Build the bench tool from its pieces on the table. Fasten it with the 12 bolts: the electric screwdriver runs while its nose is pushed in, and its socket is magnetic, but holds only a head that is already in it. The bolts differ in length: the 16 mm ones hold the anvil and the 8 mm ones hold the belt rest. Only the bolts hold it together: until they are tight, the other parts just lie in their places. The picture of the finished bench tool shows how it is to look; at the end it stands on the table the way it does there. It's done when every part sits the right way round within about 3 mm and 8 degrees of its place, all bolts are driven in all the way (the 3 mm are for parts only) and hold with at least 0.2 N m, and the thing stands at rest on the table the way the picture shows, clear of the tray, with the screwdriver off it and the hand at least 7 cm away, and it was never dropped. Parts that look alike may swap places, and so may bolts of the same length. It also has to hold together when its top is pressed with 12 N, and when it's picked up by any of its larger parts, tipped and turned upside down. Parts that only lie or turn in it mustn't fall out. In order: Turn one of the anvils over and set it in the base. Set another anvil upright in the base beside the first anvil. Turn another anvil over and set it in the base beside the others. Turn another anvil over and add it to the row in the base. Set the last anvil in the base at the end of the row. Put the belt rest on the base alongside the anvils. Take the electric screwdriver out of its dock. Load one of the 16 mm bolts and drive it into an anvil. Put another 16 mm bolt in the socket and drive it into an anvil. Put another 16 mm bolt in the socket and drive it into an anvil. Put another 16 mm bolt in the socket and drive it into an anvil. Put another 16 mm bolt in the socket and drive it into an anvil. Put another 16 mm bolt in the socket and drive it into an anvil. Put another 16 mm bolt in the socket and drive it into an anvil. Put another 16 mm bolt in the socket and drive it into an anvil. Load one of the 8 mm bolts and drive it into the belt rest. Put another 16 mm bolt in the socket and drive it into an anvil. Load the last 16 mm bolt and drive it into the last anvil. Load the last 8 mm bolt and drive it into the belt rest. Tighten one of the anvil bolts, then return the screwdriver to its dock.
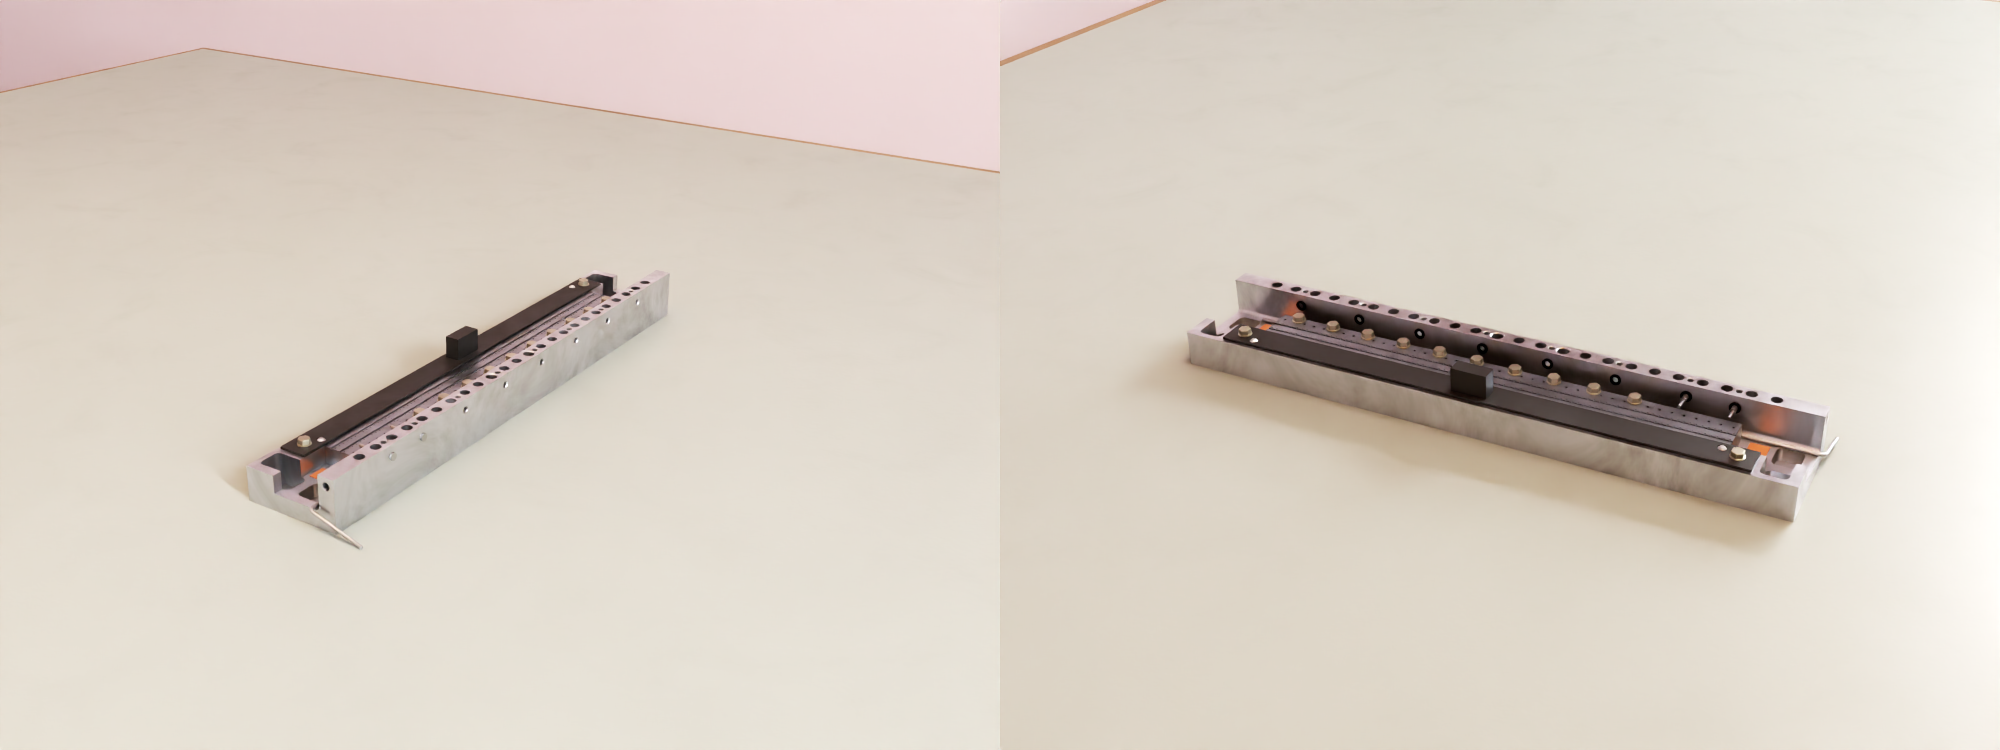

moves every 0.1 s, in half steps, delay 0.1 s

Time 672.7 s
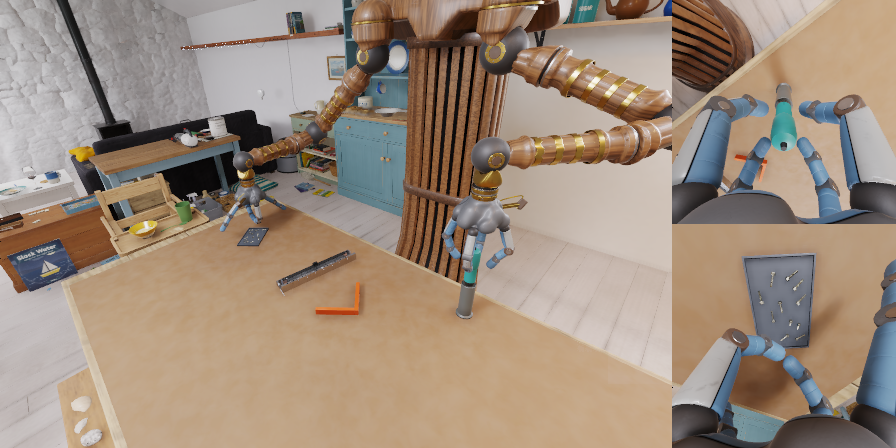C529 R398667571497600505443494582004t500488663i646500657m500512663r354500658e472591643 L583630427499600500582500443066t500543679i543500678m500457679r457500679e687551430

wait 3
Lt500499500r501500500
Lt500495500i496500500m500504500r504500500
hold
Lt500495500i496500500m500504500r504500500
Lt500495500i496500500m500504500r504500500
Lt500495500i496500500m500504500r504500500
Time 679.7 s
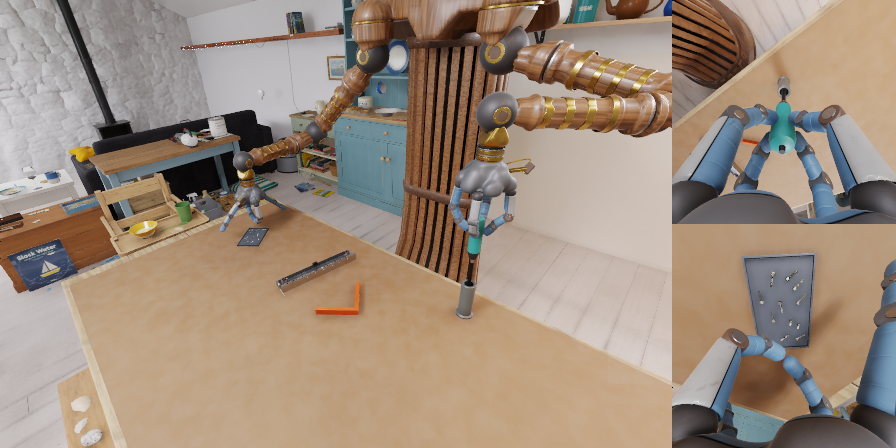C529 R398667571497600505443494582004t500488663i646500657m500512663r354500658e472591644 L583604428499600499582500443029t500522678i524500678m501473678r475500678e687539425

L490408508
L479410515502500500500m498545467
L467414519i461500472
L456416524t501470480e439446454
L451418529t501470480
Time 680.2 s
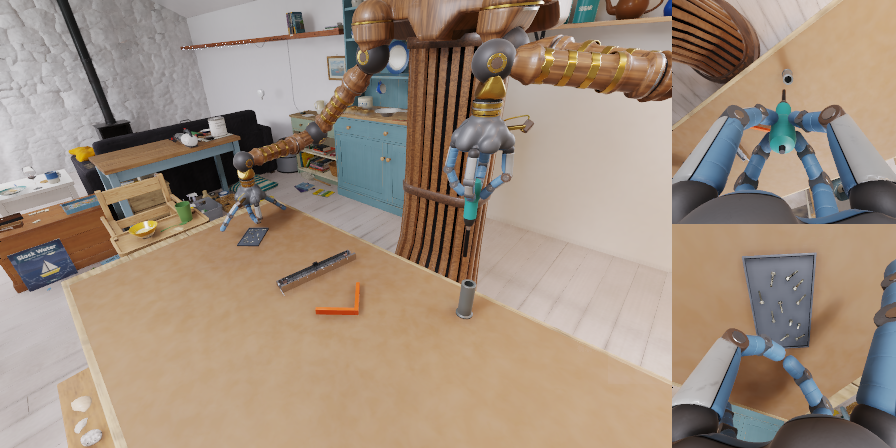C529 R398667571497600505443494582004t500488663i646500657m500512663r354500658e472591644 L577580431499600500582500443029t500522678i524499678m500473678r475500678e681526418

L447420532t501470480
L442424535t501470480r542496469
L437430538t501470480e408442460
Re496500499 L429442540t501470480
L421454541t501470480e391454470
